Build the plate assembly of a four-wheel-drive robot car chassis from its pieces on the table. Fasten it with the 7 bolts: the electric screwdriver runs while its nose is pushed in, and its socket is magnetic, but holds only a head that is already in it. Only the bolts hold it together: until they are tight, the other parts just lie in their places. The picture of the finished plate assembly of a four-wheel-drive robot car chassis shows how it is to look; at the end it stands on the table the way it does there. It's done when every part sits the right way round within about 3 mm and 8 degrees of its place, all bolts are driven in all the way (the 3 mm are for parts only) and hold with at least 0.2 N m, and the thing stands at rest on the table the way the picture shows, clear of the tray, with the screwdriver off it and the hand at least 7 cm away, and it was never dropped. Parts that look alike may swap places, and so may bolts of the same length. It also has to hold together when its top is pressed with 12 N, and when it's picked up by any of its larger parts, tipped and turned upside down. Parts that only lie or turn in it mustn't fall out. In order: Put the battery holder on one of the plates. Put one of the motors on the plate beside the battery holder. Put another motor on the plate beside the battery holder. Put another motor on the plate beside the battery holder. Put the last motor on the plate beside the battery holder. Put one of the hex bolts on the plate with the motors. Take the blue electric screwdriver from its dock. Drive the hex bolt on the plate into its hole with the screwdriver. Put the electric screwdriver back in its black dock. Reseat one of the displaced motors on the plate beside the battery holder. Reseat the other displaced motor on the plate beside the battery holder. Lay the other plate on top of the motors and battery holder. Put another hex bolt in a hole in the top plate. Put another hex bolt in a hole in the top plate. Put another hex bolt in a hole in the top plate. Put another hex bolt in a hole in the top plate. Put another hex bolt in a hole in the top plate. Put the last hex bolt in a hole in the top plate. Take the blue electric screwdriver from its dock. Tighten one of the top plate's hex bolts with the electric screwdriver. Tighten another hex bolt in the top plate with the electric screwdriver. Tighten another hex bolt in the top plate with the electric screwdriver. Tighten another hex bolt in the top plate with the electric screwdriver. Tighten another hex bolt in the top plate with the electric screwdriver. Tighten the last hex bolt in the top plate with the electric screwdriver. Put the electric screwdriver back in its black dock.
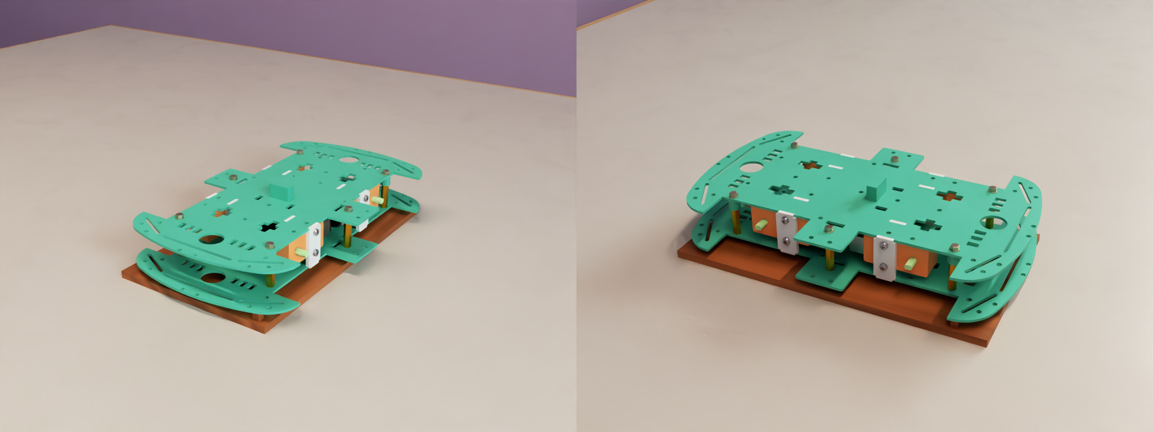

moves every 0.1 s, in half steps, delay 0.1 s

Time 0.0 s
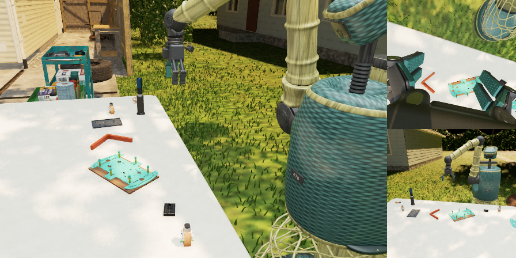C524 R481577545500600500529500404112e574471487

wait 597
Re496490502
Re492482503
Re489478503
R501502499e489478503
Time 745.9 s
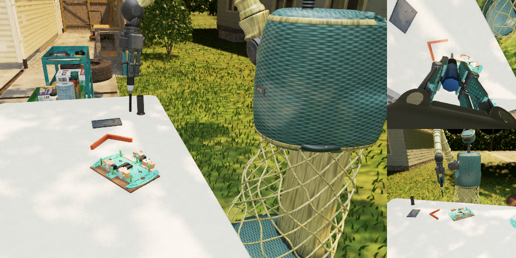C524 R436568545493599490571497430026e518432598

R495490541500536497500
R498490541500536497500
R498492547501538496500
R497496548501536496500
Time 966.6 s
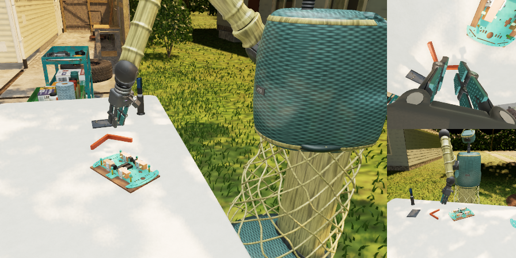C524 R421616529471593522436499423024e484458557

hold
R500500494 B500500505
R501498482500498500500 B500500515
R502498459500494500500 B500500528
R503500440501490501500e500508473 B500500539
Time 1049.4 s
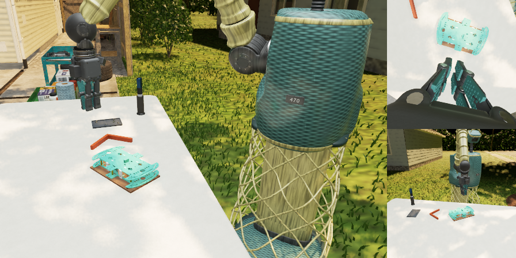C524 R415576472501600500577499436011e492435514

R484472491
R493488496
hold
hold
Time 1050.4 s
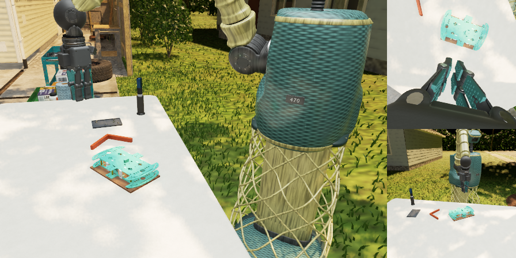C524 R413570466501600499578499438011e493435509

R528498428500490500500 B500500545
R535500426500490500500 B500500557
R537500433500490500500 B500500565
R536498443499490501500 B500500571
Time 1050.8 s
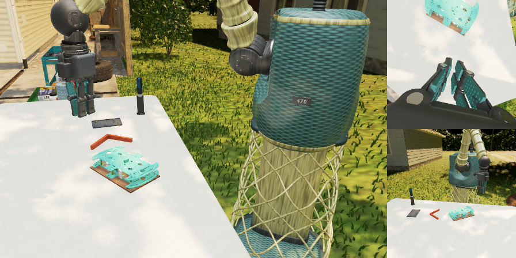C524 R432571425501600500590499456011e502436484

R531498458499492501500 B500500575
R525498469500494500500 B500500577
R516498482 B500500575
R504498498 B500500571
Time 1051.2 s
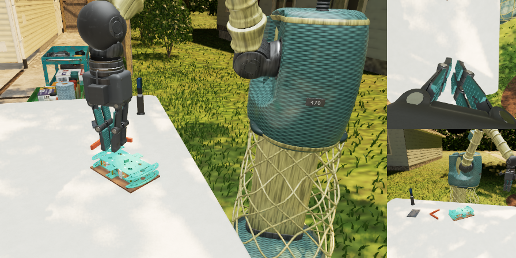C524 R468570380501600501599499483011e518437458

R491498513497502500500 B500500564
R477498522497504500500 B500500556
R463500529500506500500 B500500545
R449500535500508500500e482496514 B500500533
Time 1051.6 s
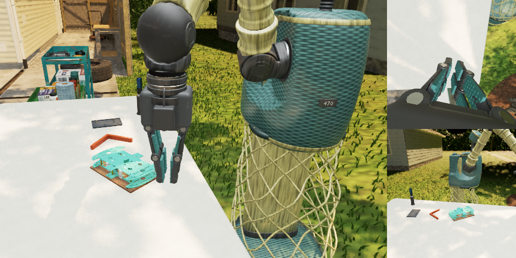C524 R494570359501600500600499499011e530436445

R438500544500510500500 B500500519
R431498548500512500500 B499500506
R434498548500512500500 B495500500
R452500538500508500500 B488500499
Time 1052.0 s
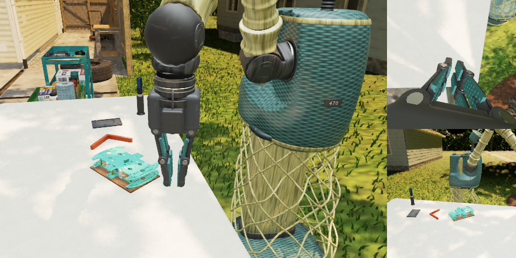C524 R489570363501600500600499496011e527435448

R474498522500504500500 B480500500
R489496512 B472500500
B465500500
B459500500
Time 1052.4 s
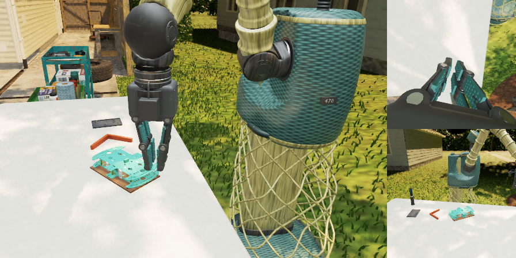C524 R482571377501600500600499493011e523435461

B452500500
B446500500
R502496504 B441500500
B438500500
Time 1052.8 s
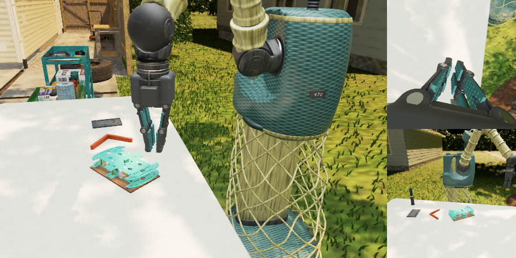C524 R480571398501600500600499493011e521435483

B434500500
B430500500
B428500500
B428500500
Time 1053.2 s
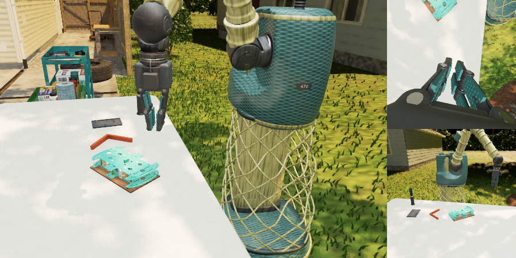C524 R476571426501600500600499493011e517435512

B428500500
B427500501
B429500501
B431500500
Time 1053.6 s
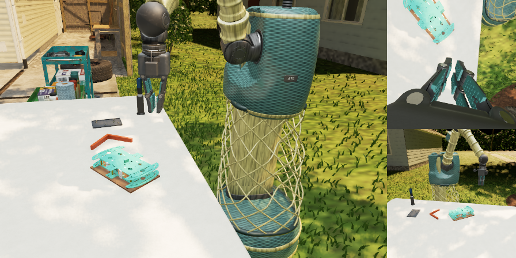C524 R472571457501600500600499493011e513435543

B434500500
B438500500
B442500500
B447500500
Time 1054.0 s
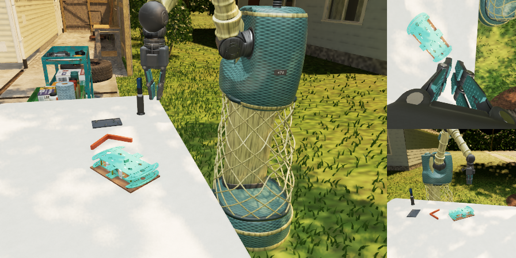C524 R469570485501600500600499493011e510435570

B452500500
B458500500
B465500500
B473500500
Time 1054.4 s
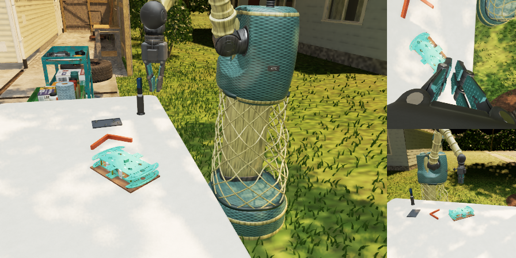C524 R467570505501600500600499493011e507435588

B480500500
B487500500
hold
R497500500500502500500 B499500494
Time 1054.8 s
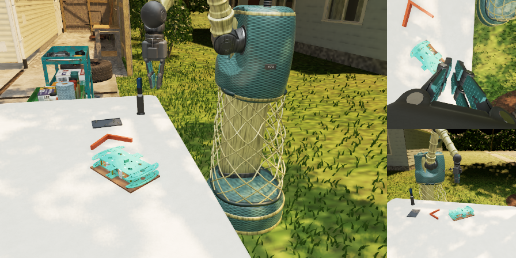C524 R466570512501600500600499493011e507435594

R485500511500504500500 B500500483
R462500533500506500500 B501500470
R447498549500510500500 B501500459
R444500552500510500500 B500500449
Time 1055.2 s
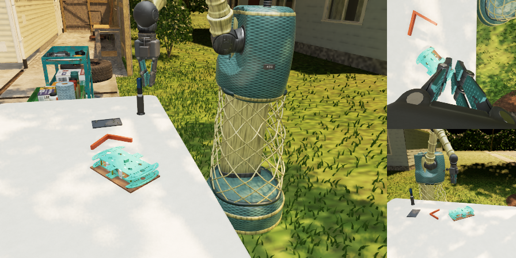C524 R450570525501600500599499483011e498434604

R451500550500510500500 B500500440
R458498551500510500500 B501500432
R467498548500508500500 B501500426
R476498538500506500500 B500500423
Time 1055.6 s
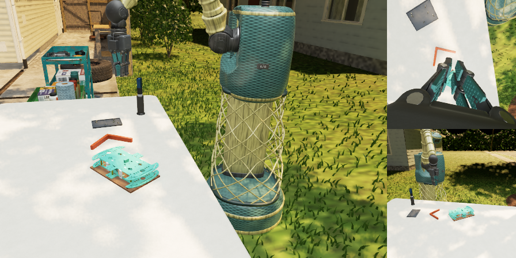C524 R420571560501600500592499462011e485434623

R484498529 B500500421
R494498519501504501500 B500500422
R500498506501502501500 B500500425
R505498491 B500500430
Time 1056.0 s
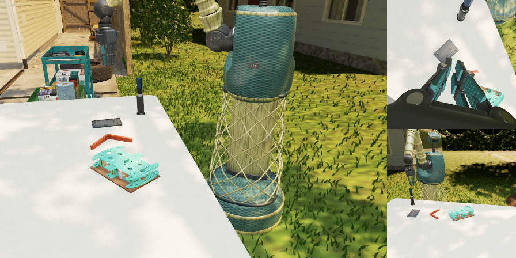C524 R395570610501600499579499439011e475433653

R509498478500496500500 B500500437
R511500464500494500500 B499500446
R510500450501494501500 B499500455
R511498440501492501500 B500500467
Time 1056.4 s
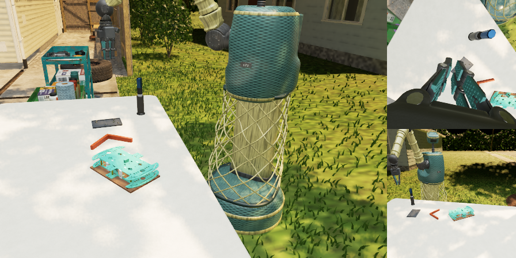C524 R387571647501600499567499426011e473434676

R512498430500490500500 B500500479
R513500423500490500500
R514500426500490500500
R513498439500492500500
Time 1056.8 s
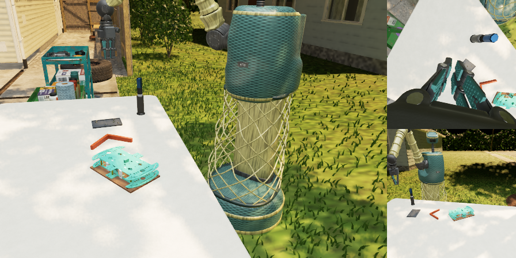C524 R387571642501600500568499427011e473435673

R510498463500494500500
R504498484
R501498493
hold
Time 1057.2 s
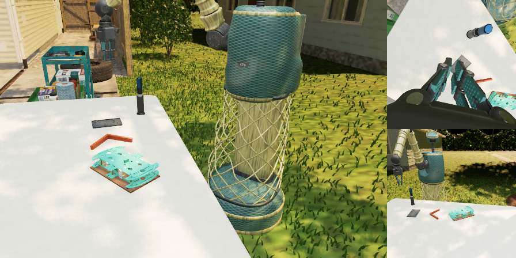C524 R389570635501600500571499429011e473435670

hold
hold
R501500501
R500500500
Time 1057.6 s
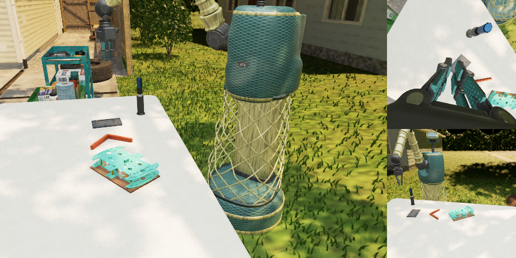C524 R389570635501600500571499429011e473435670

hold
R501498499
hold
hold
hold
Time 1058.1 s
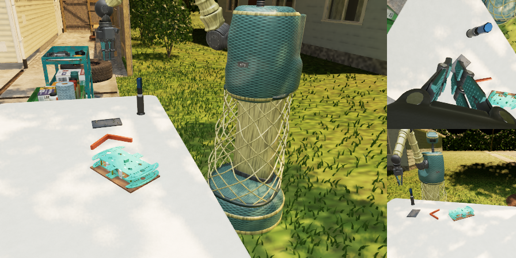C524 R389570635501600500571499429011e473435670

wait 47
R501502499
R503506497500496497500e494504497
R504510496497494494500e491506498
R505514494495492493500e487508496
R508518491492490490500e483510495
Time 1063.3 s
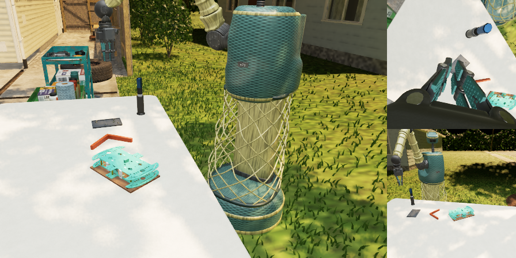C524 R389572634504600498573496431011e472436669

R511522488491488489500e480514492
R509526487490486488500e476518491
R511530485488484486500e471520493
R511532483485482487500e469522493
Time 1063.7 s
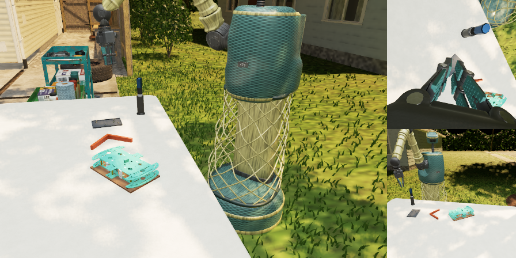C524 R391577631512599493578486439011e466440667

R510532480482482487500e467524492
R509532478480480487500e464526492
R507534477475480488500e463530493
R506536476473480489500e463532493
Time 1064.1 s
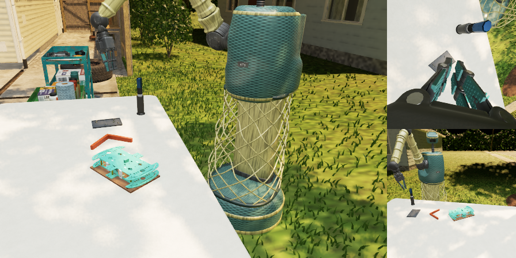C524 R393584627524595482584470454011e459445665

R503536476471478490500e461534492
R502534474469478493500e460534493
R497532473466480496500e460536496
R493530475465482500500e462536498
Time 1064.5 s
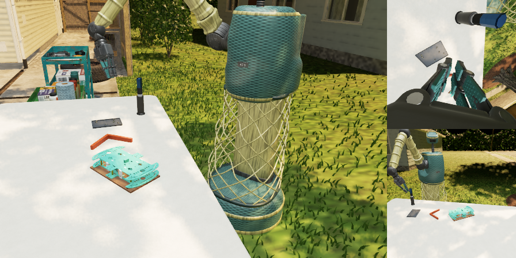C524 R393591622533589469587458473011e453451663

R489530476463484502500e462538498
R486528477463486505500e462538498
R483528480464488507500e464538497
R479524481462488512500e466538499
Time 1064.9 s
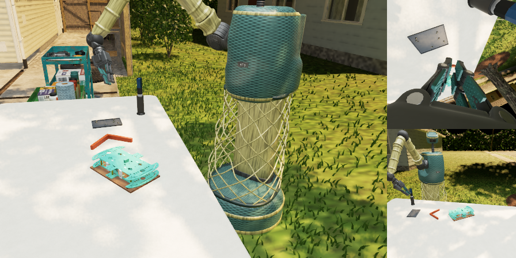C524 R391598616537577449590456499011e443462661

R477524484465490514500e467538500
R474522487467492516500e469538501
R473520489468494517500e470536503
R471518493470496518500e473534503
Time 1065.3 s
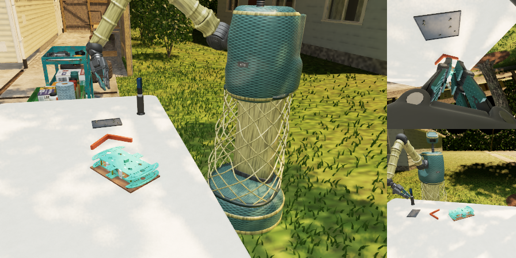C524 R385604613534566433593467516011e436470661

R471516496474498520500e476530503
R473514497477500519500e480528504
R477512498478500518500e480526504
R477512501482500516500e483524504
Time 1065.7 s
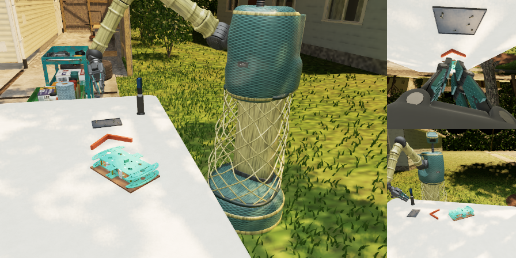C524 R379607612527557422596484522011e431476661

R477510501485500516500e486518503
R483508501488502513500e490516502
R489504501491502510500
R493502502493502507500e496508502
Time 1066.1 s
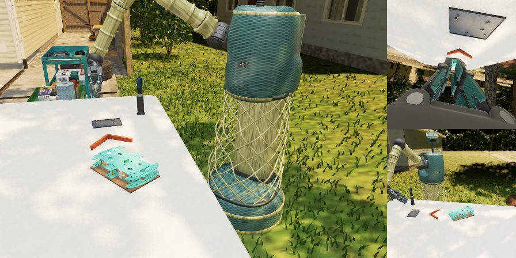C524 R374609612521551417597497523011e429480662

R496500502
hold
hold
hold
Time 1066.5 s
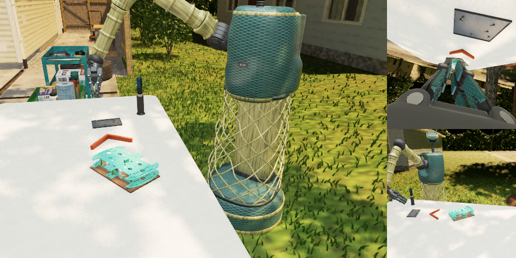C524 R373610612520550415597500522011e429480662

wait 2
R500500500
R500506500
R501512499
R503520497
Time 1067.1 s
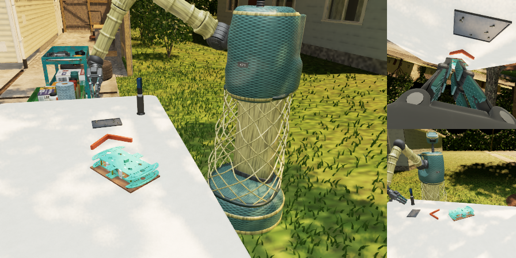C524 R373611612520550416597500522011e428482662

R503522497
R503522500
R501516501
R501510501
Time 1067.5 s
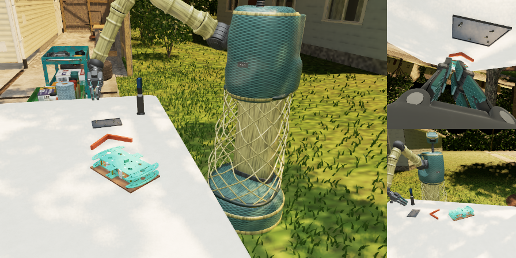C524 R373616612520550416597500522011e426485662

hold
hold
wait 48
R501502499
R500506500
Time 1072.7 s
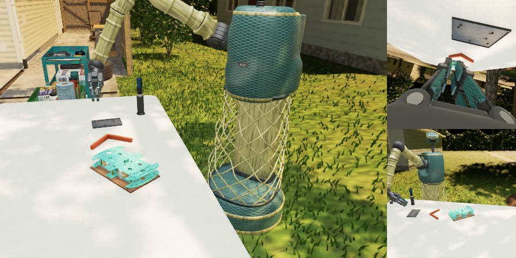C524 R373617612520550416597500522011e426485662

R501520501e493516493
R501538501
R500552500
R501554501e480542495
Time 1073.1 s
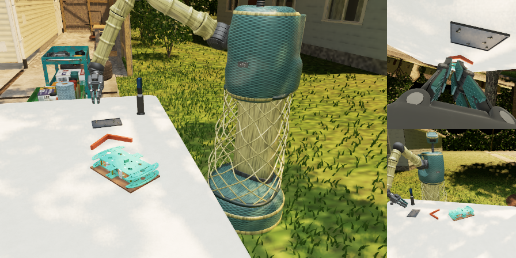C524 R374623612520550416597500523011e423491662

R504544501
R506530500
R503514500
R501502499
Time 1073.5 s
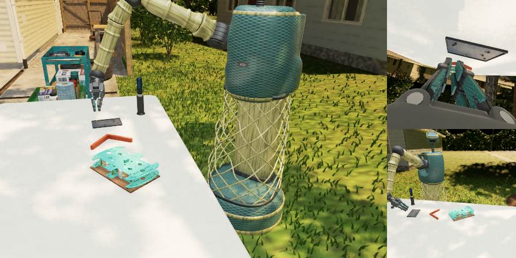C524 R374632612520550415597499523011e420497662

hold
hold
hold
hold
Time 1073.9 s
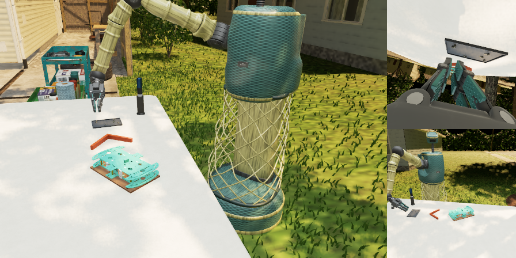C524 R374632612520550416597500522011e420497661

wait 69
R503504497
R502510491
R502522483
R502534474501498501500e493532480
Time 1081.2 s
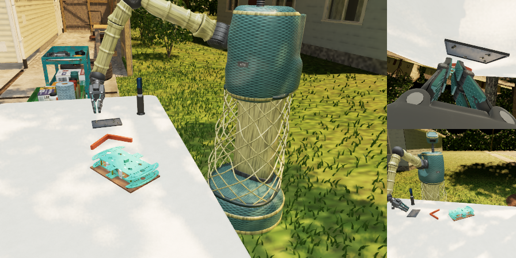C524 R374634610520550416597500523011e419499661

R502538474
R500534479
R501524490
R504514498
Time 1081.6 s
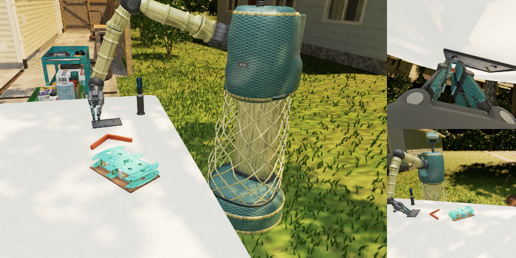C524 R374642606520550416597500524011e418506658

R503506500
R503502500
R503500500
R503500500500500500495e500502494
R501500499500500500495
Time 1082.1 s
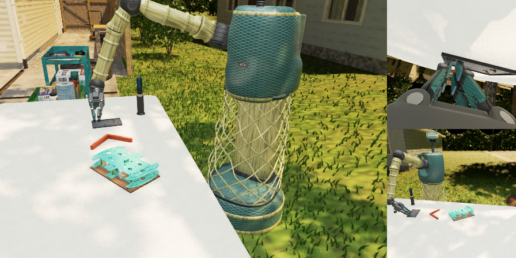C524 R374643606520550416597500523011e418506658

R501500499500500500490
hold
hold
hold
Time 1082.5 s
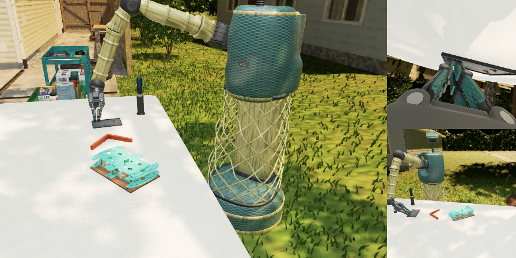C524 R374643606520550416597500523006e418506657

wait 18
R500498500
R499494501
R497486500
R499470501
R500452500e514464502
